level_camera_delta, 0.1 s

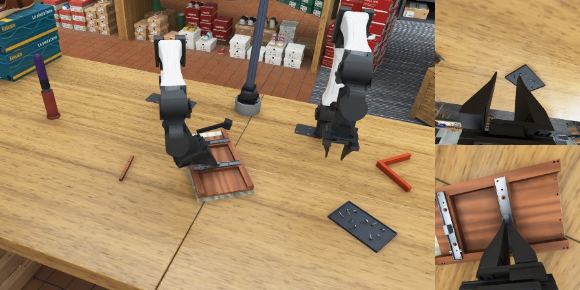R 12 678 849, 40 91 10, 25 0 -97, 6. L 344 606 802, -5 97 -23, 96 -1 -27, 38. Camera 725, 2 59 81, 100 -3 0

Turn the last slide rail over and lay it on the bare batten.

R500500500500500500494 L500500500
